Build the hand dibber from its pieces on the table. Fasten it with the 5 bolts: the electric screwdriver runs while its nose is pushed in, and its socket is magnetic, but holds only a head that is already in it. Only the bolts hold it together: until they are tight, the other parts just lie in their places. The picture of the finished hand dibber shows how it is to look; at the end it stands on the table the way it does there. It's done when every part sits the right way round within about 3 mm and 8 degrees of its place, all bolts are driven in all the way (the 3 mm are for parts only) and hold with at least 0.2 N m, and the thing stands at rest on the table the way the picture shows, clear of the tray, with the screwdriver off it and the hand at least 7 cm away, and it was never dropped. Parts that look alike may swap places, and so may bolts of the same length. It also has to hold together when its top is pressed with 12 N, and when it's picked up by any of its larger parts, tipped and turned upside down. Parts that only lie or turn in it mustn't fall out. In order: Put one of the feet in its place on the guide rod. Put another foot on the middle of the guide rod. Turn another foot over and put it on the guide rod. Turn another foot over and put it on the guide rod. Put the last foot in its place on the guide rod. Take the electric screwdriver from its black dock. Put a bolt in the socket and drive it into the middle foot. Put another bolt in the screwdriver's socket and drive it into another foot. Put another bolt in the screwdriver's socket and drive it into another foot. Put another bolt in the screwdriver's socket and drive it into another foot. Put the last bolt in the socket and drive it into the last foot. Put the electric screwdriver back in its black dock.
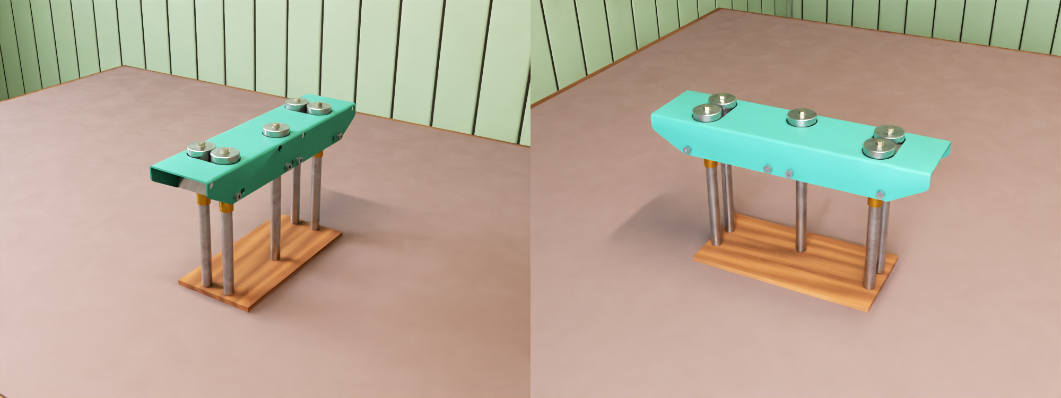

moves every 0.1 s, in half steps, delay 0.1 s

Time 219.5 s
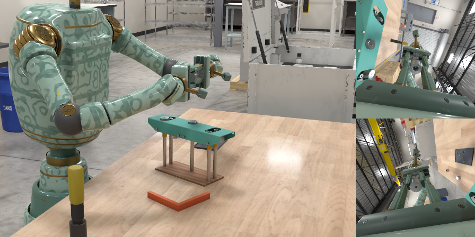C515 R510580676537501593499600500046e423597605 L510580677463501407500400499030e496595789

R498498501500500500490
R498498501500500500490
R498498501500500500490
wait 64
L498498501500500500516
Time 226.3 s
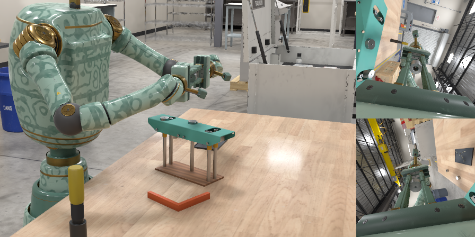C515 R510580676538501593499600500030e423597605 L510580677463500407500400500030e496595789

hold
hold
R499498498 L501500502
R498500494 L501500504
R497502486496500500500 L505500513
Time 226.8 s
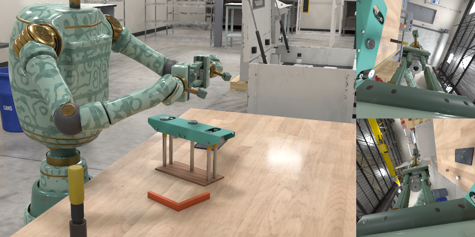C515 R510580676537501593498600500030e423597605 L510580677463500407500400500046e496595789

R495504476490500497500 L508502527502500499510
R501512470474498495500 L509512546508500499500
R513524467454496492500 L508522564517500500500
R524532469436492491500 L506534575523500499500
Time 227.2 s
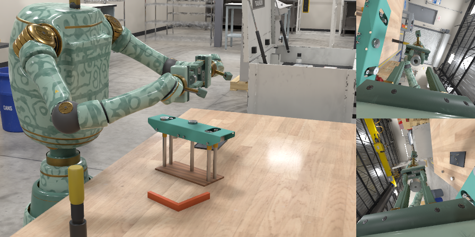C515 R510581671537509592501600490030e422594602 L512581683463503407500400497056e495594793

R531538469423488490500 L504546587532498498500
R533540468420484493500 L502552592536498499500
R531538464420478493500 L501552594538498498500
R530538462421472497500 L501552594540498497500
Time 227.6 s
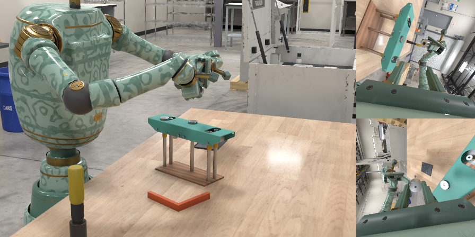C515 R516590664531553579510581442030e433578601 L513591701465523409499403475056e492586809

R531536460420468499500 L502552594540498497500
R531534460424466504500 L504550593537496496500
R531532458424462508500 L503552595539494495500
R527532464433464511500 L501552594539494495500
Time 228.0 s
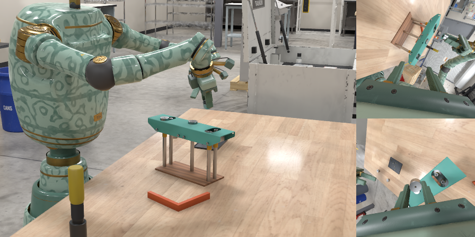C515 R523598655517589542529537412030e448563610 L514602721468549419499414449056e487577822

R522532470443468514500 L499552595539494495500
R515534479459476512500 L499552595539494495500
R507534491477486507500 L501552596539492495500
R501530497490494502500 L502550598538492494500
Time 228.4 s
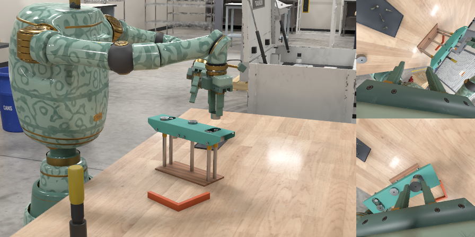C515 R528605647502600504548503412030e459557626 L514613741474571434499432427056e481569831

R498516501 L501548596536492492500
R498506501500498500500 L501548596536490492500
L505546595536490492500
L506546597538488492500
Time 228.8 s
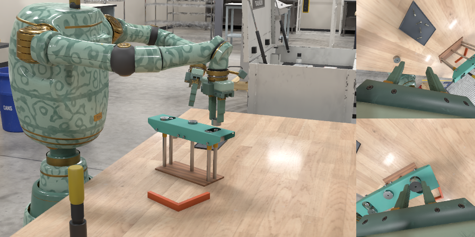C515 R528609647501600500551499414030e459558628 L515624762482587454502454411056e474563837

L505544599537488490500
L500544599537488490500
L501544596537488490500
L503546589532490489500
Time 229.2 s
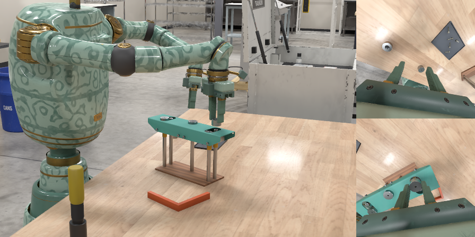C515 R528609647501600500551499414030e460559628 L516635784491597479509479403056e470558840

L501548579528492489500
L500546554519494493500
L499542530511496496500
L501530513
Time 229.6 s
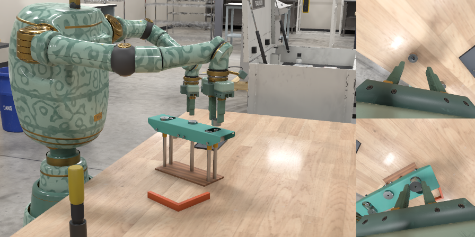C515 R528609647501600500551499414030e460559628 L517645800499600498514498401056e468557841

L499516503
L498506501
hold
hold
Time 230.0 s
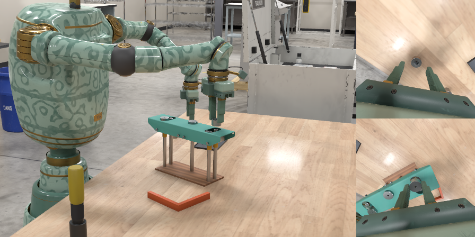C515 R528609647501600500551499414030e460559628 L517650802500600500515500401056e468559841

hold
hold
L500498500
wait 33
R498502501
R498504501
R497506499
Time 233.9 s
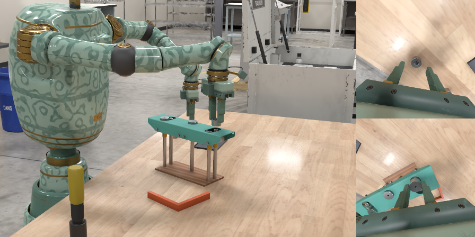C515 R528610647501600500551499414030e459559628 L517650802500600500515500401056e468559841

R497506499
R498508501
R498508501
R498506501
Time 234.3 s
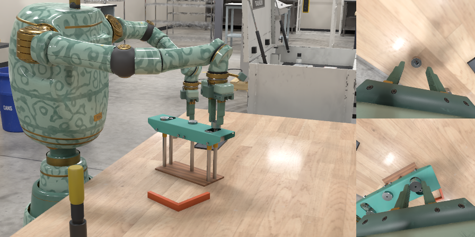C515 R528612647501600500551500414030e459560628 L517650802500600500515500401056e468559841

hold
R500500500
R500500500
R498502501
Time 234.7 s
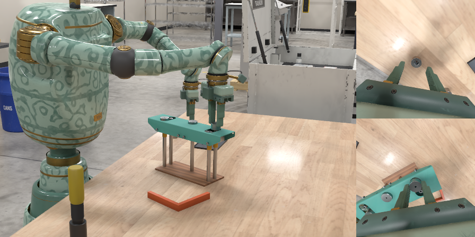C515 R528613647501600500551499414030e459560628 L517650802500600500515500401056e468559841

hold
R500500500
R500500500
R501502502
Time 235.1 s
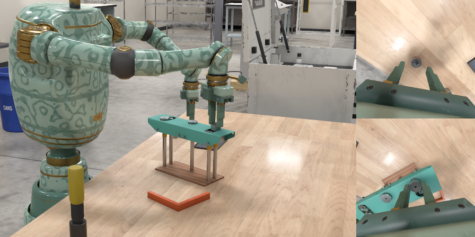C515 R528613647501600500551499414030e459561628 L517650802500600500515500401056e468559841

R498504501
R498506501
R498508501
R498508501
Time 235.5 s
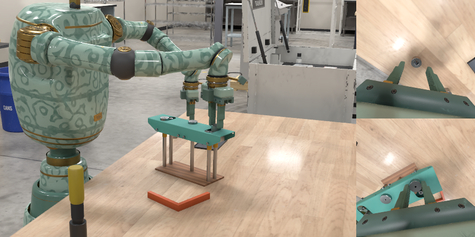C515 R528614647501600500551499414030e459561628 L517650802500600500515500401056e468559841

R498508501
R498506501
hold
hold
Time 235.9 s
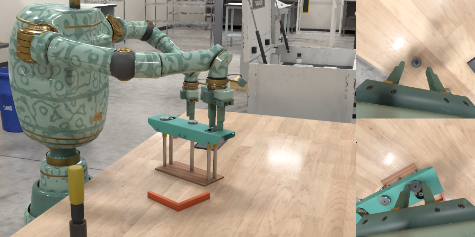C515 R528616647501600500551499414030e459562629 L517650802500600500515500401056e468559841

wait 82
L500500500500500500490
L500502500
L500506500
L501516497
L501526497
